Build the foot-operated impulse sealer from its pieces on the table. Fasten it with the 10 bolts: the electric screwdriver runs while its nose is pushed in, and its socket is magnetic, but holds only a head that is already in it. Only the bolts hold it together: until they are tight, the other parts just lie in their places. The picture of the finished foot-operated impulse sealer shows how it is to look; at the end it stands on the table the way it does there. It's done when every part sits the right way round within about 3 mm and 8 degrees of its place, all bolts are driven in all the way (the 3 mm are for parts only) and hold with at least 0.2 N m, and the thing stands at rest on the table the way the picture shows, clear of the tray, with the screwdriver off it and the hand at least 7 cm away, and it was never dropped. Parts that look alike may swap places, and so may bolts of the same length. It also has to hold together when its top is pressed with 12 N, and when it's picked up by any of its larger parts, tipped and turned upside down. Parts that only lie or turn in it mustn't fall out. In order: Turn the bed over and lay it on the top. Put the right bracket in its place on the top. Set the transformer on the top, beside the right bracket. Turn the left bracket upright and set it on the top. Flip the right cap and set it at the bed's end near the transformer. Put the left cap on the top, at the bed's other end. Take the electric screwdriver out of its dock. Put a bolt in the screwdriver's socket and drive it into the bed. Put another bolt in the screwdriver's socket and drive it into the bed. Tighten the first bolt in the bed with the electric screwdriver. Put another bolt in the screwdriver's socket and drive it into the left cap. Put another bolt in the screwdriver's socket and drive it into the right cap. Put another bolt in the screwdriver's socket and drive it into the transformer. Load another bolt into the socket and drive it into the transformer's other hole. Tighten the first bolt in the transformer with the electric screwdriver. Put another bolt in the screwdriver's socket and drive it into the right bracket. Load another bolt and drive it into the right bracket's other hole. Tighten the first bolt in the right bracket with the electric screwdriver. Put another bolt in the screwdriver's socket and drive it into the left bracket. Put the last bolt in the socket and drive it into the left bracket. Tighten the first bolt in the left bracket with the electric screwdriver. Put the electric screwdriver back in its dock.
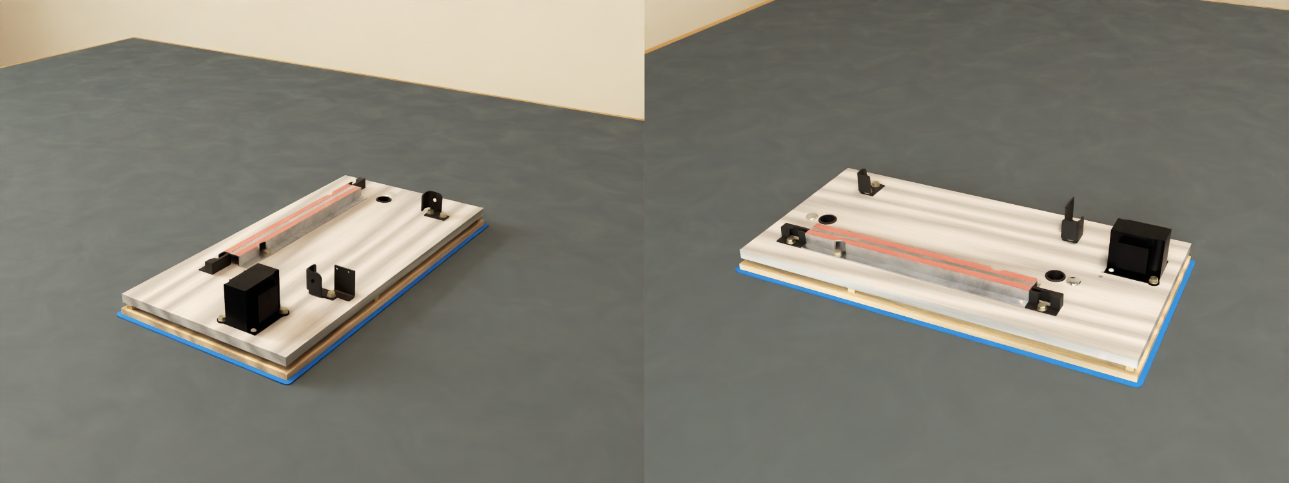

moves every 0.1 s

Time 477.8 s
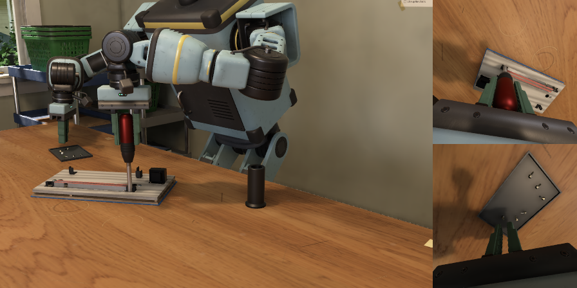C515 R376599607491600500496500400011e368551683 L448573504500600500400500498033e524532497

hold
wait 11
R500502499500499500500 L500504500
R500507500500496500500 L500500500
R500511500500494500500 L500494500
R499512500500493500500 L500489500
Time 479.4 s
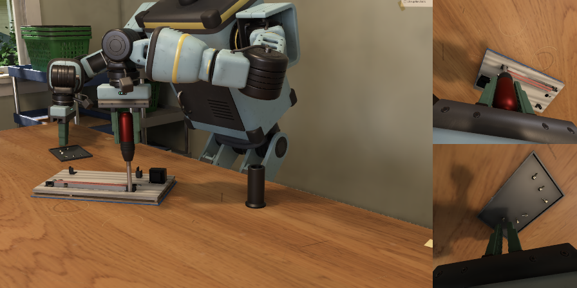C515 R376601607491600500501500400011e368552683 L448572504500600500400500498033e524532497

R500512500500494499500 L498483502500501500500
R500509501 L490478513500506500500
R500505500500499500500 L481478525500510500500
L475479534500513500500
L472481538500515500500
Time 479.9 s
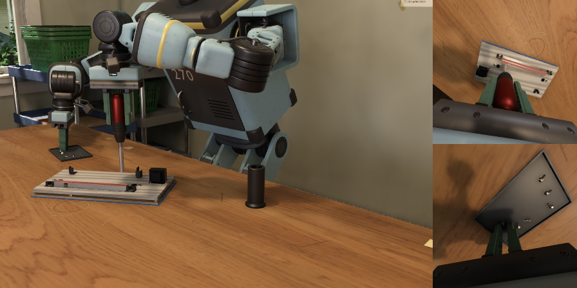C515 R376605607492600500507500400011e369553684 L441561513500600500401500512033e514527499

L471481539500516500500
L471481540500516500500
L472481540500515500500
L472482540500515500500
L471482539500515500500
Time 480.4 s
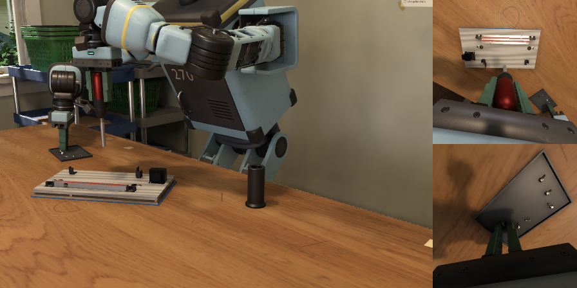C515 R376605607492600500507500400011e369553684 L425551535500600500408500540033e493521507

L473483536500515501500
L479486529500512501500
L486490519500507500500
L493495509500503500500
hold
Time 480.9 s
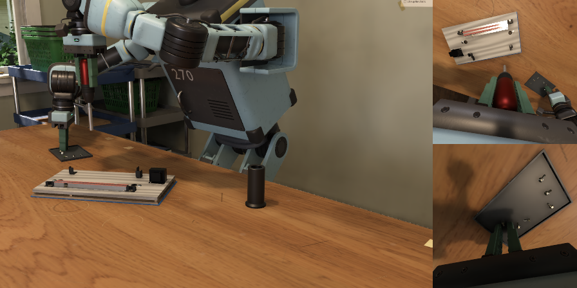C515 R376605607492600500507500400011e369553684 L415545548500600500417500556033e480516515

hold
hold
Re503504501
hold
R500501500
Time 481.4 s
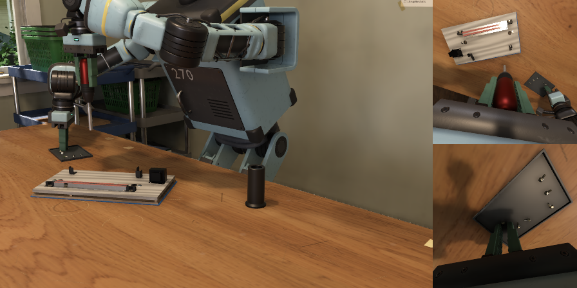C515 R376605607492600500507500400011e370553684 L415545548500600500417500556033e481516515

hold
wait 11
R500501500500500500497
hold
R500501500500500500497
R500501501500500500497
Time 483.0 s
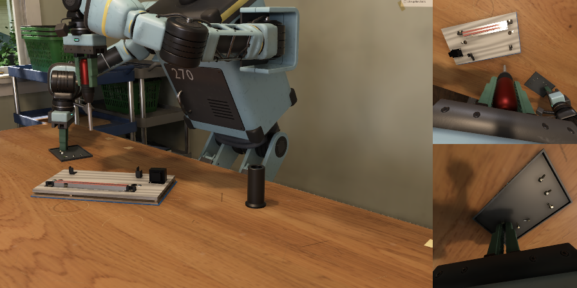C515 R376605607492600500507500400006e369554684 L415545548500600500417500556033e481516515

hold
hold
hold
hold
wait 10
R501496500 L496500504500501500500
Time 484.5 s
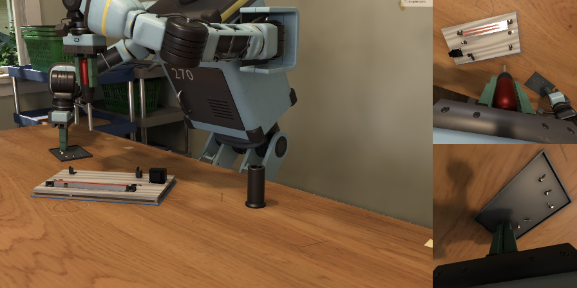C515 R376605607492600499507500400002e370553684 L415545548500600500417500556033e481516515

R502486498499501499500 L488501511500503500500e491493508
R505481491495504495500 L480503518500505500500e485484514
R510486481490509489500 L473506524500506500500e481476521
R515492473487513484500 L473509524500505500500e481479523
R517495470486514481500 L481511517500503501500
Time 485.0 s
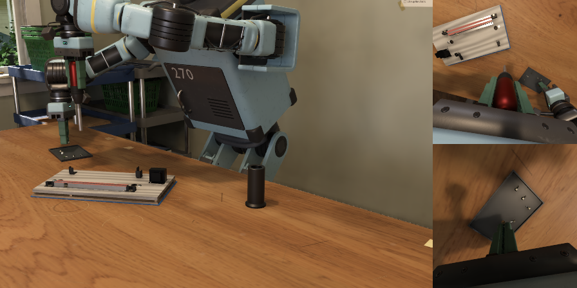C515 R380598600505599487494487401002e370553683 L405548557500600500422501563033e472508524

R517496470487514480500 L490512509
R517495470487513480500
R518495471488513479500
R517493472489513478500 L500499500
R517492471490512477500
